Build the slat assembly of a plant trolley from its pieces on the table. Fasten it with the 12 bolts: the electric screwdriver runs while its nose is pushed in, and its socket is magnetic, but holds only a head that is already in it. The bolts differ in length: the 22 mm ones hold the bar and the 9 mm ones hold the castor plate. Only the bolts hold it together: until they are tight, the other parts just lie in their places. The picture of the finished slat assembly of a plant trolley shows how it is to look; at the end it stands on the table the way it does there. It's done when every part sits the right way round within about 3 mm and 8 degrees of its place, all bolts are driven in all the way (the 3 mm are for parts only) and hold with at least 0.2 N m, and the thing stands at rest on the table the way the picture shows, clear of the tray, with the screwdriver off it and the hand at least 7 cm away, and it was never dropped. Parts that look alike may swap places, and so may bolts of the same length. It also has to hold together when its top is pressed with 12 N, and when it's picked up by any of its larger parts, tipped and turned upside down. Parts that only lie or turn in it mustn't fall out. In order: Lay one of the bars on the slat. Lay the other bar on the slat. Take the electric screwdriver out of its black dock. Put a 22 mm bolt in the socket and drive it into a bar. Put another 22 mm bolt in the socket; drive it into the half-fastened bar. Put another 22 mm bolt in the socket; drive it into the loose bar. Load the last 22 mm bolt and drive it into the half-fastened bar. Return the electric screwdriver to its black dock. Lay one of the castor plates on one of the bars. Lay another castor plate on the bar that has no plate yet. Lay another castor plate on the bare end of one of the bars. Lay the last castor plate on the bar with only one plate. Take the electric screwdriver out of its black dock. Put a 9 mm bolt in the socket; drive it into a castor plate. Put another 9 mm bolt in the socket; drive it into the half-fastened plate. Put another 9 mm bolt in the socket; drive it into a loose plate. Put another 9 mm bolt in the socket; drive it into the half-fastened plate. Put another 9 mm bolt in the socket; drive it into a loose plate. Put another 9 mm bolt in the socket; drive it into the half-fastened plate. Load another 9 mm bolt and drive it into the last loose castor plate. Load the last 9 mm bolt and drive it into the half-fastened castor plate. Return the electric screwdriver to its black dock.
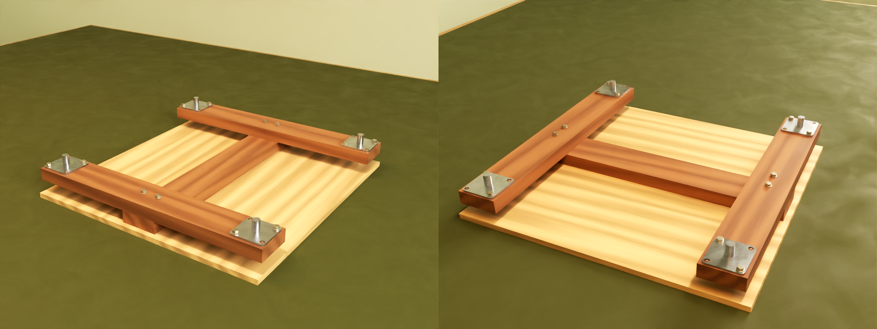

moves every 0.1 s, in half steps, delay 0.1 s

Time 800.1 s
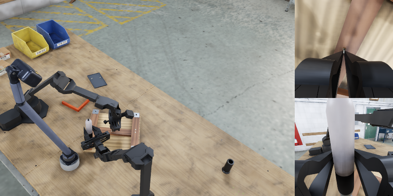C543 R448788490445498583583507555032 L481830518501600499468502595002

R501480499503500503500
R500468500504500504500
R500466503506500506500
R496478504504500504500
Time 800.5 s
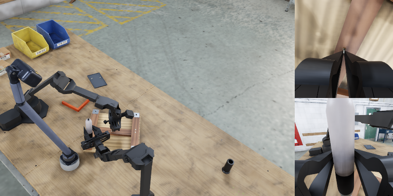C543 R448787490445498583583507556032 L481830518501600499468502595002

R496490504501500501500
R496504501500500500500
R497516500497500497500
R499522499
R500522497494500497500
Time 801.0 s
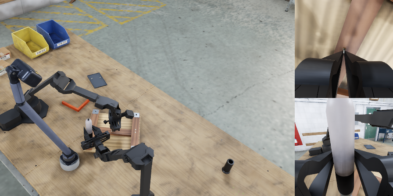C543 R448788490445498583583507555032 L481830518501600499468502595002

hold
R501520496
hold
hold
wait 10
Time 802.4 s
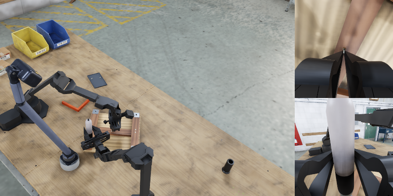C543 R448788490445498583583507555032 L481830518501600499468502595002

hold
hold
hold
hold
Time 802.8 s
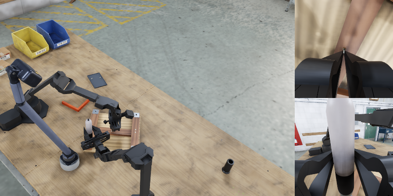C543 R448788490445498583583507555032 L481830518501600499468502595002

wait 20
R501518496
R501512499496498499500
R501502499500498500500
R501484499503500503500
R501468499507500507500
R501454499508500509500
R501446499510500510500
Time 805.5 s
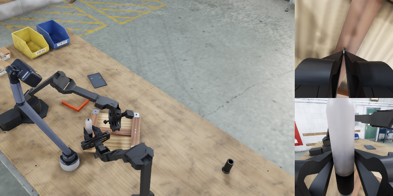C543 R448787490444497583583507556032 L481830518501600499468502595002

R501436499511500512500
R501424499514500514500
R501412501515500513500
R501408504514502512500
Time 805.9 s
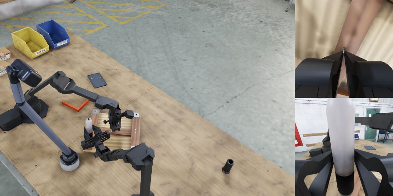C543 R449784489444495583583507556032 L481830518501600499468502595002

R500400508
R503392509510502507500
R503390506508500506500 L496510499
R503394503507500504500 L500500497500500500500
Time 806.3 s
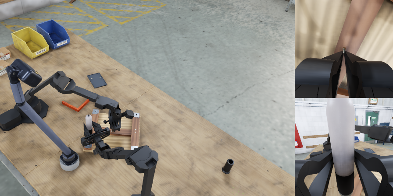C543 R448778490445494583583507556032 L481830518501600499468502595002

R503406503 L507474496497500494500
R503418503507502507500 L514448495497500491500
L516424496497500489500
R501442501 L517404500496500487500
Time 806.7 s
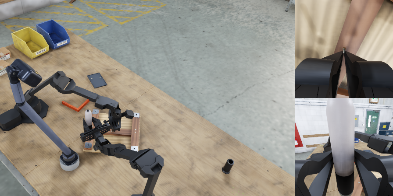C543 R448770490444497583583507556032 L481829518500600499468501595002

R500456503510500507500 L514390512
R498458507511502506500 L508382528
R498444516515506507500 L496388554497500489500
R497424528520510509500 L482400576
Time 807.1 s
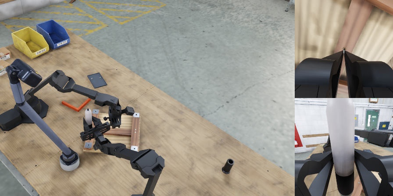C543 R449770490445497583583507555032 L481822518501600498469502595002

R496400545527518513500 L459418590499498493500
R497376558532524516500 L440434585493496496500
R504354568536534518500 L423450558482492498500
R514338572538540519500 L411460520466484502500
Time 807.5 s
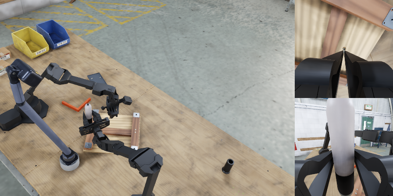C543 R448762496452489587587504549032 L476813531501600498468503595002

R524330571538546519500 L404466467445474509500
R535332569534552520500 L407464420428464514500
R548336567528558520500 L419450392412454518500
R560342565521566522500 L434432380402446522500
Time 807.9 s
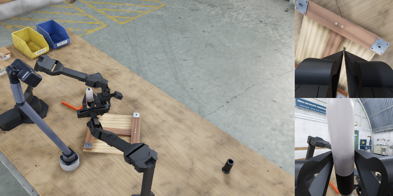C543 R451742509474471592596501527032 L461812529495596473456522587002

R571354562511570523500 L454408386393436525500
R578370555500574523500 L472390402391428528500
R578400544484570524500 L493374426391420528500
R570432532471564525500 L512368455393416528500
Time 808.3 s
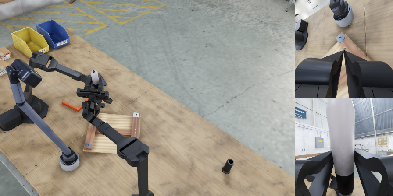C543 R460723521512466593599506489032 L451803511498567426428550547002

R558462519463550525500 L528370492396412528500
R541482511463534522500 L536378529399408531500
R527490502470520518500 L543392567402406531500
R518486496483510514500 L541408594408406528500
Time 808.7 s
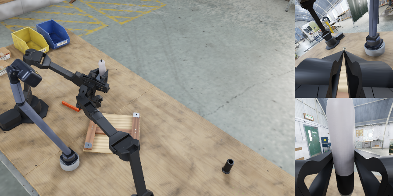C543 R470720527545491589589508456032 L454785506537514408412539471002

R520470486497506511500 L539430607419414525500
R522456482 L536448601433426520500
R522450482510502507500 L541464572450446515500
L543470539467464509500
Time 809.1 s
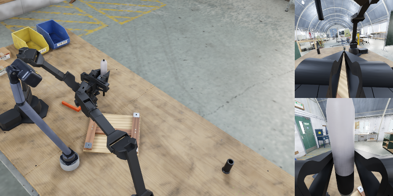C543 R471723527548499588587507452032 L460777521574489433433503426002

L541470505
R517450483 L534468484490492498500
R512456486510500504500 L526458484494498494500
R509460489 L516452488497500491500
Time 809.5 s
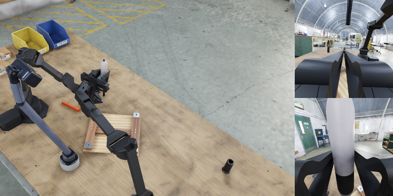C543 R471723527548499588587507452032 L466775524581486444442493419002

L507456493
R509462489
hold
hold
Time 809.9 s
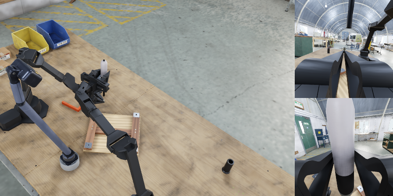C543 R471723527548499588587508452032 L468774523582486444443492418002

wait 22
L499464496
hold
hold
hold
hold
hold
R509460489 L499462496
L497458494
L495446491
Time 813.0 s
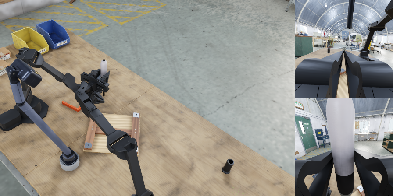C543 R471723527548499588587508452032 L468773523582486444443492418002

L495430489499504490500
L493422487
L493422490
L495430491
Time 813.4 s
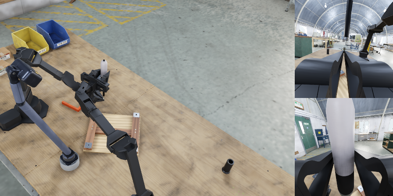C543 R471723527548499588587508452032 L467768522581486443442492419002

R509462489508498503500 L496438493499502490500
R509464489 L496444496
R509468489 L496448496499502487500
R509470489506500503500 L496452496
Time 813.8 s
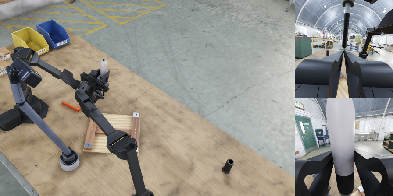C543 R470723527548499588588508453032 L467765521581486443442492419002

hold
L499454496497502489500
L500462494
L503464494497500491500
L504464493499500490500
L506464492
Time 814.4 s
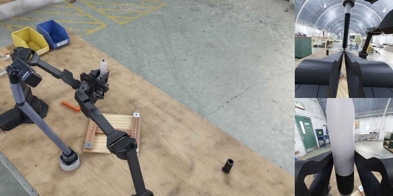C543 R470723527547499588588508453032 L467765521581486443442492419002

L507464493
hold
L507464493
hold
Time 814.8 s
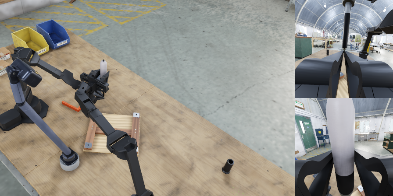C543 R470723527548499588588507453032 L468765521581486443442493419002

hold
L503462492
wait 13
L502464493
hold
hold
hold
hold
L500460494500502492500
R506470489 L499454499503500494500
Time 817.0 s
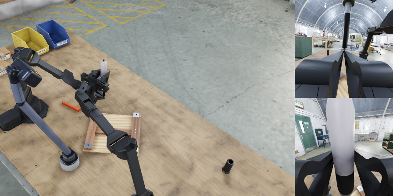C543 R470723527548499588588507452032 L468765521581486443442493419002

R506472489506498503500 L496452501507500502500
R504472490 L493452501513500507500
L493452501518502510500
R506472489 L493450501522502512500
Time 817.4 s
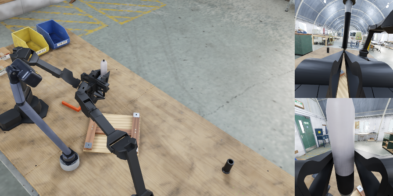C543 R470724527548500588588506452032 L468765521582495443442491419002

R509472489 L494450503524502513500
R514468489507500504500 L493448504525500512500
R516464488508496506500 L497450506521504507500
R517462489508492506500 L500456506517508503500
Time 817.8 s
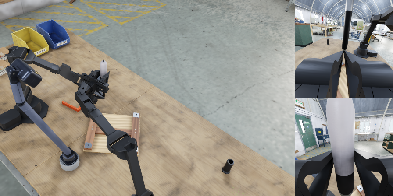C543 R470724528547500588588506453032 L467765521580512442442492419001

R516462488508486506500 L504458504511514497500
R514462489508480506500 L504458504507518493500
R513466490507478504500 L506462503503522492500
R511468492507478504500 L504464504500524492500
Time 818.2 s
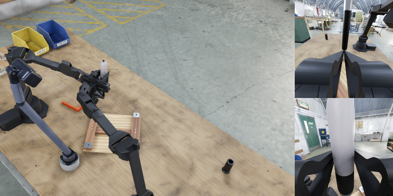C543 R470724528540499592592507460032 L467765521575522437436496423001

R510468493507476504500 L506464503500524492500
R510466490507476504500 L504462501497524491500
R510466490507476504500 L504462501497524491500
R509466489507476504500 L503464500497524491500
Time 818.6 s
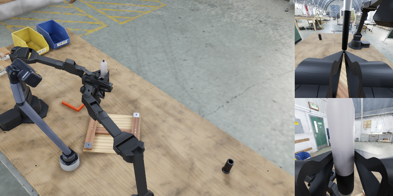C543 R469724528527499596596507473032 L467765521565523428427496432002

R510468490506476503500 L503464500499524490500
R510468490506476503500 L503464500499524490500
R512466489506476503500 L503464503499524490500
R512466489507476504500 L503464503497524491500
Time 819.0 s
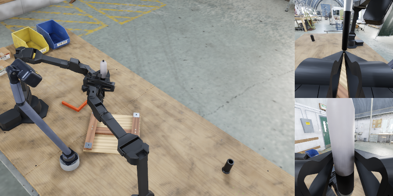C543 R468724528513499599599507487032 L467765521555522420418497443001

R512468489507478504500 L501466504497524491500
R510468490507478504500 L501466504497524491500
R509468489506480503500 L501466504497520491500
R509466489506484503500 L501464504497516491500
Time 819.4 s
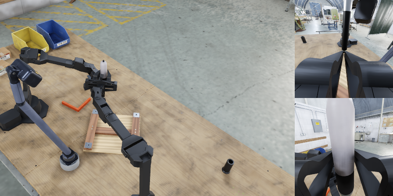C543 R467724528500498600600507500032 L467765521543522413411497455002

R512466489506490503500 L501464504499510493500
hold
L504466504
L504466504497500491500
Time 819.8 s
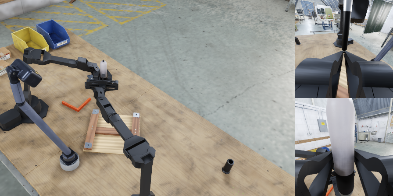C543 R466723528494498600600508506032 L467765521538523410408497461002

hold
R514468486506500503500
hold
hold
hold
R514468489
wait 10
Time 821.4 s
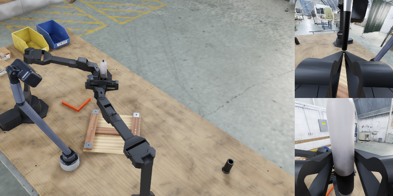C543 R466724528494498600599508506032 L467765521537523410408496461002

L504466504497498491515
L504466504497498491506
hold
R512464489 L501472504
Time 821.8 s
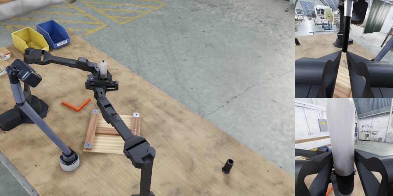C543 R466724528494499600600508506032 L467764521538522410408497461006

R506466492507500502500 L500476503
R504464493 L497484503500498494500
R506460492508500503500 L497490503500498497500
R509456492 L497498503
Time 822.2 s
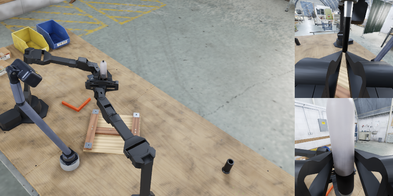C543 R466724528494499600600508506032 L467764521538522410408497461006

R510454490511500503500 L497502503
L499504501
L501504501
L501504501
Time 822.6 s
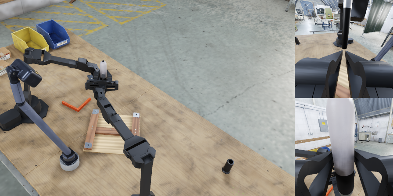C543 R466724528494498600600507507032 L467766521538522410408497461006

L501502501
L501498501
hold
hold
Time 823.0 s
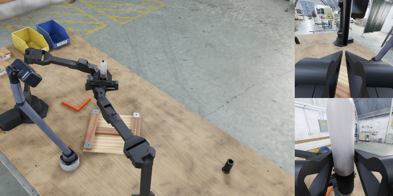C543 R466724528494498600600507507032 L467768521538522410408497460006

hold
hold
hold
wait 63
R512458489 L500486500500500497508
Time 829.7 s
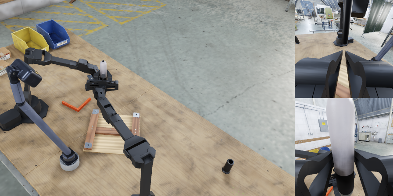C543 R466724528494498600600507507032 L467768521538522410408497460006

R524458488508502503500 L496480504500500494500
R541456488510504504500 L490472510502500493500
R568460490510510504500 L485470520
R596458488510516504500 L481468532
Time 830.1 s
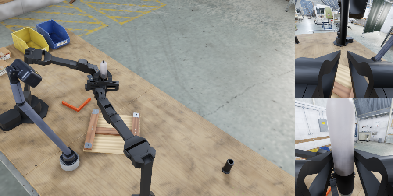C543 R467725529494498600600507506032 L466768521537523410408497461014

R628460485511522503500 L475464549502498490500
R649464482510526502500 L472468560506502489506
R656470477510530502500 L475488558516510485500
R656472472510530502500 L481512541529520481500
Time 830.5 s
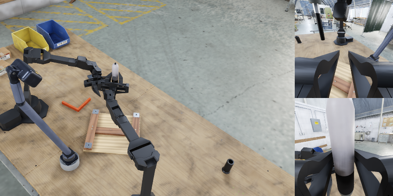C543 R487728529507499600600507493032 L463768530537525410408499462020

R649478465510530502500 L491538508544536471500
R646482459510530502500 L502564482560552464500
R647488453508530500500 L511584462570568457500
R648490449508530500500 L518592452576578452500
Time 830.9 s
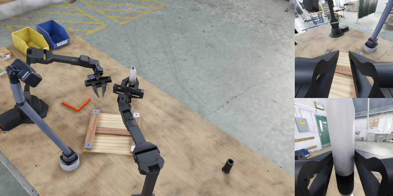C543 R507731527521499598597507479032 L462776531524542412403519482020

R643492443510530499500 L522596457577584448500
R637494438510530499500 L525594465577588448500
R631496429510530499500 L532588472575592448500
R629498420509530497500 L539578477572594450500
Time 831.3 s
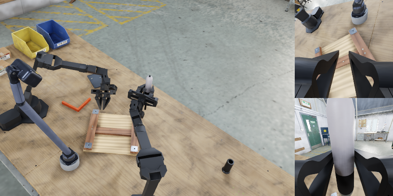C543 R529737521537499593593507463032 L464794525502573431417539540020

R626498412510530496500 L546568478570596452500
R619500405510530496500 L553560480567596455500
R606498409510528496500 L557552478564594457500
R589494417510524496500 L558544477560586462500
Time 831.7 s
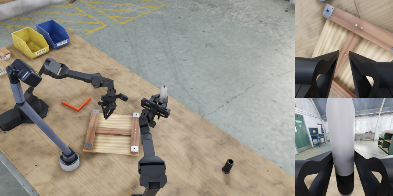C543 R550743507553499585585507447032 L471810521494595470469526591020

R566488433510518496500 L556536480550572468500
R548484449509514497500 L548532484537556475500
R528478465 L534530492524536482500
R516472476 L520530500514520489500
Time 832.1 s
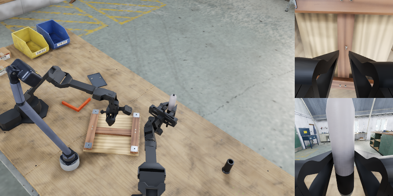C543 R558746500559498580580507441032 L477818518499600493503507600020

L513520502
L504516501
L503506497
hold
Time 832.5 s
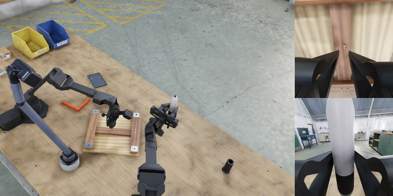C543 R559746499560499580580507440032 L479823519501600498508502600020

hold
hold
hold
hold
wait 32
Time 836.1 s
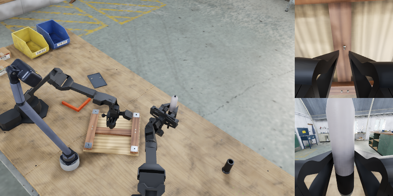C543 R559747499560499580580507440032 L479824519501600498509502600020

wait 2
L503486497500500497500
L504482501499494496500
L506476503499490496500
L506474506499484496500
L507470507497482494500
L508466509499484493500
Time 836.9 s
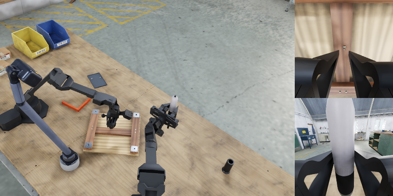C543 R559747499560499580580507440032 L478824519500600498503502600020

L510464507497486491500
hold
hold
hold
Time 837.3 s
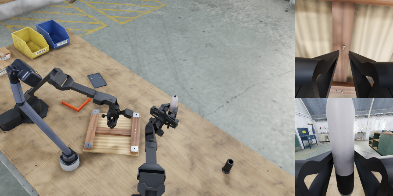C543 R559747499560499580580507440032 L479824520501600498497502600020

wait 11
L507464502499498493490
L504474499497500494500
L502488493499500496500
L502496493500502497500
